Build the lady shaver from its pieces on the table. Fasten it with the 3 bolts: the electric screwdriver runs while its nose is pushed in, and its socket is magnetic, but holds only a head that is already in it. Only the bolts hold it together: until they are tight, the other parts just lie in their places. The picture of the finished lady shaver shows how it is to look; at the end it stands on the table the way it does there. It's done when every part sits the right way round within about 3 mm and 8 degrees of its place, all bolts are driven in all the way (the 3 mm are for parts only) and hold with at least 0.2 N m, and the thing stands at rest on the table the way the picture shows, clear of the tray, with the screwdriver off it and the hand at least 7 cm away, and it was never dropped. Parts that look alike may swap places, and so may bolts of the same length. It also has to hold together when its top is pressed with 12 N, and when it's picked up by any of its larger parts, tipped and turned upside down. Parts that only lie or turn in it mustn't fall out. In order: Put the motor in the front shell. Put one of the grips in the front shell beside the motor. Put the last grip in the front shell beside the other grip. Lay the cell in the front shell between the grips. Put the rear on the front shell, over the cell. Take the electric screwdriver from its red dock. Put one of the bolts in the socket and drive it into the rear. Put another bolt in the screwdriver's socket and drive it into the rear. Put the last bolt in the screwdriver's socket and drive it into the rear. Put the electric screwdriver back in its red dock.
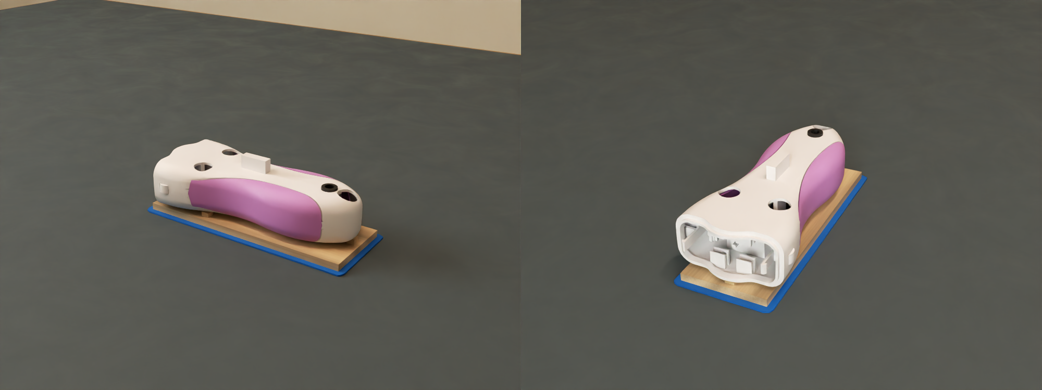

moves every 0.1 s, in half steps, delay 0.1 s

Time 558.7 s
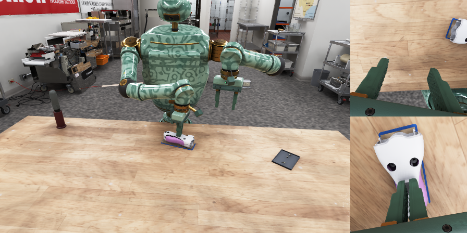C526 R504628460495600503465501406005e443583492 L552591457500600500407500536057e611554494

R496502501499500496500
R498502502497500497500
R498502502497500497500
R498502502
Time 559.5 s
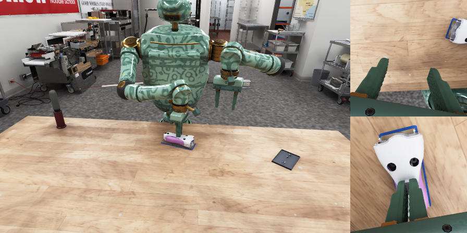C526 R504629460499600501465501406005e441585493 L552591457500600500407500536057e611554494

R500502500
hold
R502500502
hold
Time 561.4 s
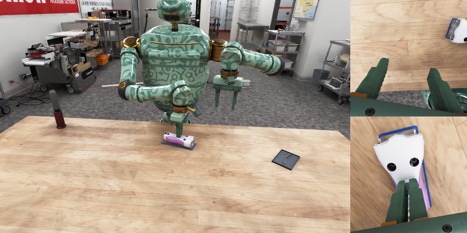C526 R504629460499600501465501406005e442586493 L551591457500600500407500536057e611554494

hold
hold
hold
hold
hold
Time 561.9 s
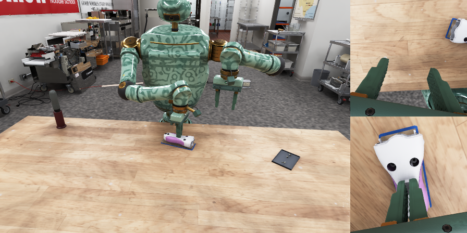C526 R504629460499600501465501406005e442586493 L551591457500600500407500536057e611554494

hold
hold
hold
hold
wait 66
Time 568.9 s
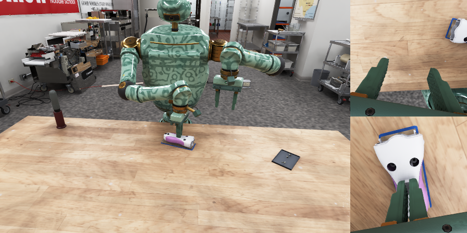C526 R504629460499600501465501406005e442586493 L551591457500600500407500536057e611554494

hold
hold
hold
hold
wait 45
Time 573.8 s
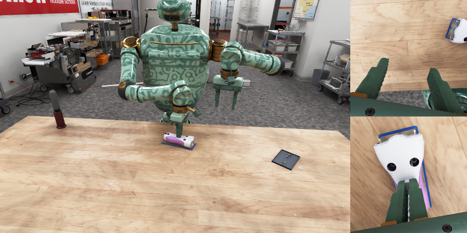C526 R504629460499600501465501406005e442586493 L551591457500600500407500536057e611554494

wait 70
R500504500500500500514
R500502500500500500511
hold
R498500502
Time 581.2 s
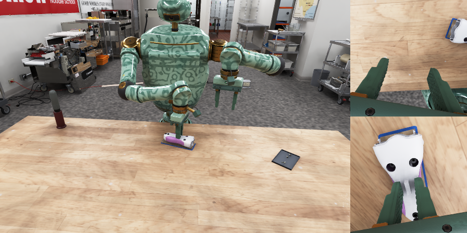C526 R504629460499600501465501406016e442586493 L551591457500600500407500536057e611554494

hold
R500486500
R500468500500500500505
R500446500
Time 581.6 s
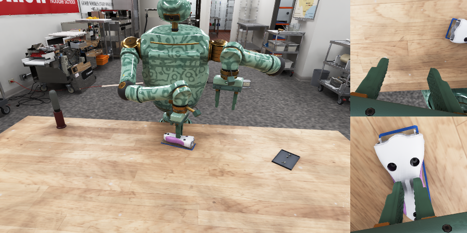C526 R504629460499600501465501406016e441586493 L551591457500600500407500536057e611554494

R498430500
R500432500
R500450500
R500472500
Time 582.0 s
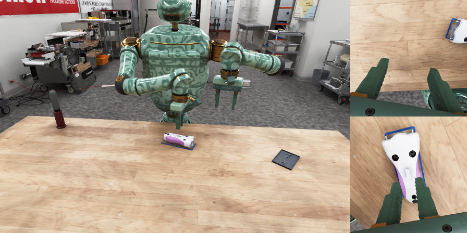C526 R504616460499600501465501406021e440577489 L551591457500600500407500536057e611554494

hold
hold
hold
R500498502
hold
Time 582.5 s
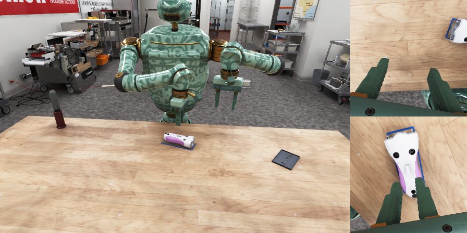C526 R504612460499600501465501406021e440574488 L551591457500600500407500536057e611554494

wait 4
B500502500
B499509500
B498519500
B497530501
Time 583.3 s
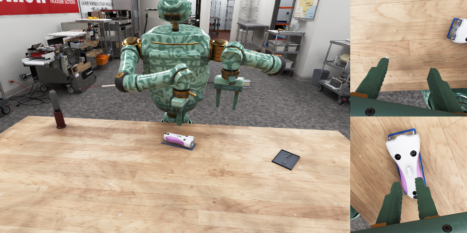C526 R506612460499600501465501406021e442574488 L553591457500600500407500536057e612554494

B497539501
R502500502 B497546501
B496549501
B495549501
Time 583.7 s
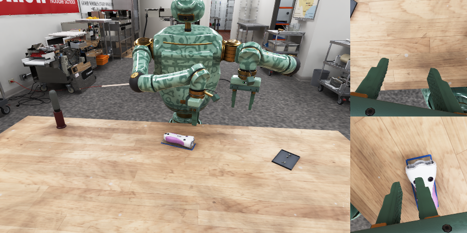C526 R524612460499600501465501406021e458574488 L572591457500600500407500536057e628554494

B496547500
B497541500
B497533501
B498522501
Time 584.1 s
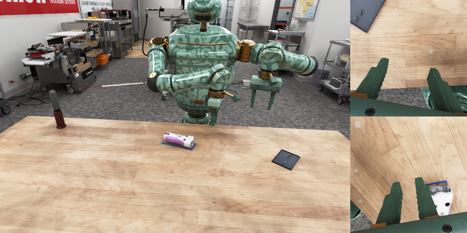C526 R543612460499600501465501406021e477574488 L591591457500600500407500536057e648554495

B499510500
hold
hold
hold
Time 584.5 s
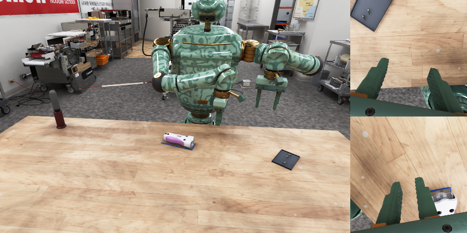C526 R547612460499600501465501406021e483574488 L594591457500600500407500536057e654554495

hold
hold
hold
hold
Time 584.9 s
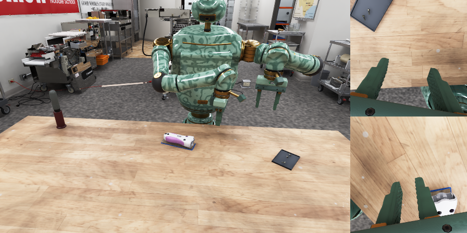C526 R547612460499600501465501406021e483574488 L595591457500600500407500536057e654554495

hold
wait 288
R496498501500506502536 L502502498500494500460
R492498502499518506500 L505508493500482500460
R473494506500530508500 L510522481500466500464
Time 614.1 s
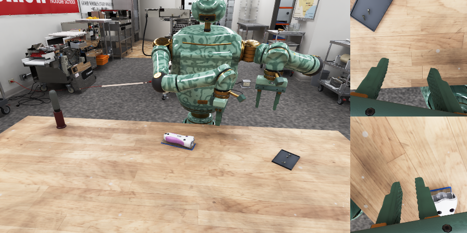C526 R547612460499600501464501407029e483573488 L595591457500600500406500534046e653554495

R445488510498538511500 L517540466500450500500
R418486517499544513500 L521554455500436500500
R403484523499550515500 L525564446498428500500
R397484524499552515500 L528568441498426498500
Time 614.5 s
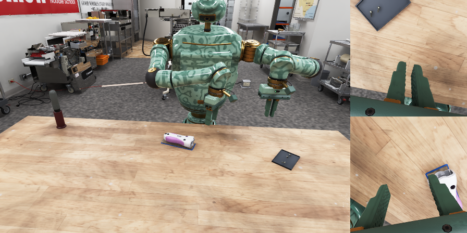C526 R536610462492600501441496420057e474567486 L598599450500600500400500501010e653557495

R396482522499552513500 L527570437498424498500
R398482520497552513500 L527570435498422500500
R398480522496552511500 L529572435498422500500
R398480522496550511500e420464529 L528570441498428500500
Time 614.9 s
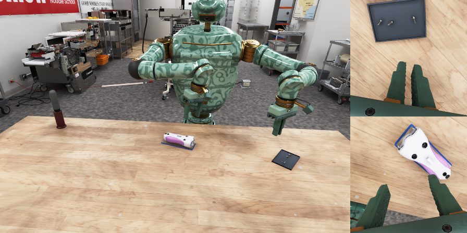C526 R515607466484599503416488448057e456557488 L604614437500600500415500447010e649563493

R396482522496550511500 L524566450498436498500
R396484522496552509500 L516558468498452498500
R398484522494552509500 L505546487498474498500
R398484522494552509500 L500530500498490500500
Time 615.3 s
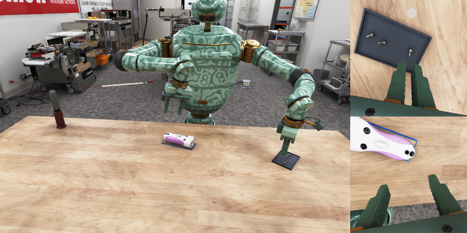C526 R493604470479598507403480483057e438549496 L609628426500600501447501415010e643569490

R398484520493552508500
R398484520493552508500
R398480520491550508500
R398480520491552508500
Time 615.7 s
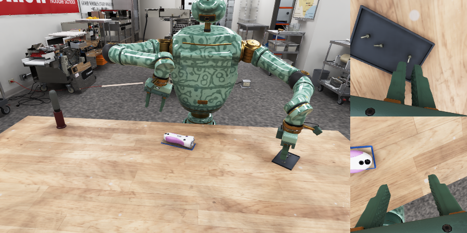C526 R472601474477597510405476521057e424544508 L609632426500600500451500413010e642571490

R396482522491552506500
R398484522491552506500
R400484521491552506500
R402484519491552506500
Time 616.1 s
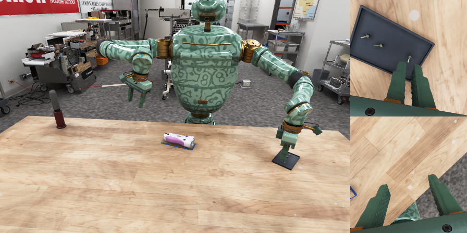C526 R450597479478597512421475557057e412542524 L609632426500600500451500413010e643571490

R399484517491552504500
R399484517489552504500
R400484519489552504500
R400484519489554504500
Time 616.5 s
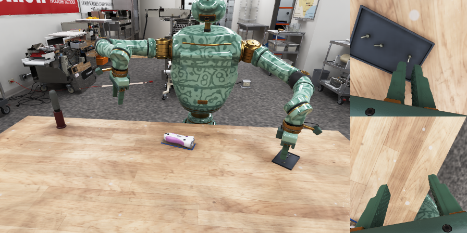C526 R429594482480597513449478583057e406542538 L609632426500600500451500413010e643571490

R400484521490552502500
R402484521490552502500
R400482519490552502500
R401482517490552502500
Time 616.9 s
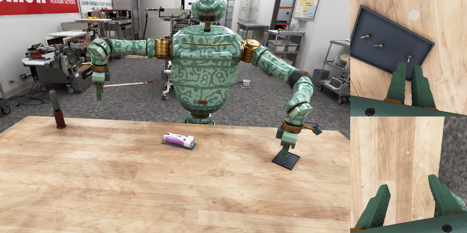C526 R408591486484598513486485598057e403545550 L609632426500600500451500413010e643571490

R402484519488552501500
R402486519488552501500
R400484519490554500500
R400482519490554500500
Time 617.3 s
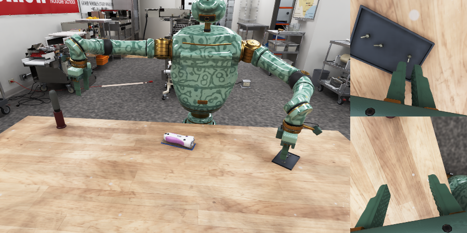C526 R387587490489599510524493597057e402546555 L609632426500600500451500413010e643571490

R404484518490554500500
R403486516489556498500
R402488513489556498500
R410492509489556498500
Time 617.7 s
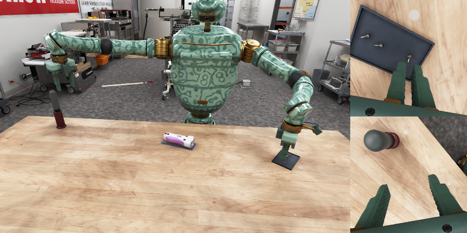C526 R366584494495600506561498579057e403544552 L609632426500600500451500413010e643571490

R426498508491554498500
R444506506494546499500
R470520502494530501500
R490524500496516501500
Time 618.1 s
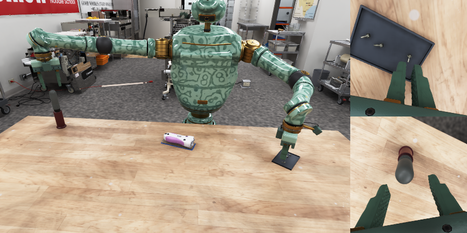C526 R350584496500600501587499550057e406541540 L609632426500600500451500413010e643571490

R498514500
hold
L502500500
hold
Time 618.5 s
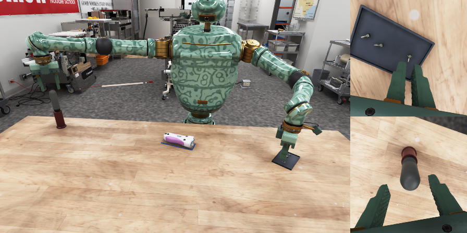C526 R348588496500600500590500544057e405542540 L609632426500600500451500413010e643571490

hold
hold
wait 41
R500502500500500500494
R500514502
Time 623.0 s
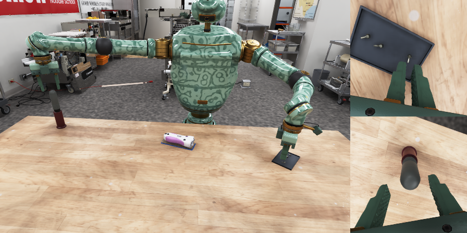C526 R348588496500600500590500544057e405542540 L609632426500600500451500413010e643571490

R503530503e495506517
R503546505
R501556506
R498564502
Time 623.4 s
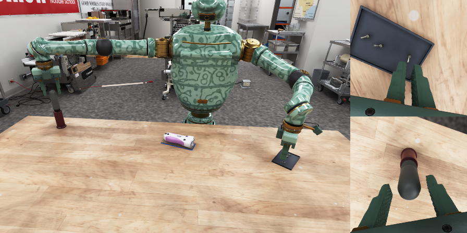C526 R349595497500600500590500544051e405544542 L609632426500600500451500413010e642570490

R500562500
R500550502
R501534504 L500498502
R500518502
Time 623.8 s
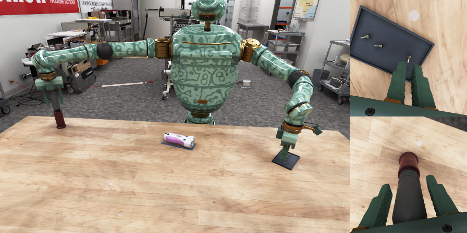C526 R349608497500600500590500544051e405548543 L609632426500600500451500413010e642570490

hold
hold
R500498500500500500460
R500498500500500500460
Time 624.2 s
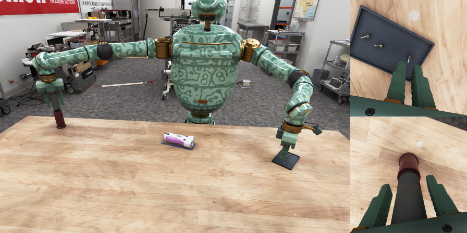C526 R349609497500600500590500544051e404549543 L609632426500600500451500413010e642570490

R502498500500500500460
R500500500500500500490
R500500500500500500490
R500500500500500500490
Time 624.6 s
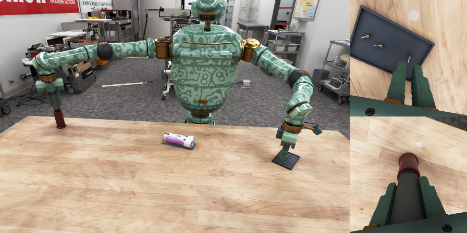C526 R349609497500600500590500544032e405549543 L609632426500600500451500413010e642570490

hold
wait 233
L498508502500498500500
L498518502500494500500
L498522502
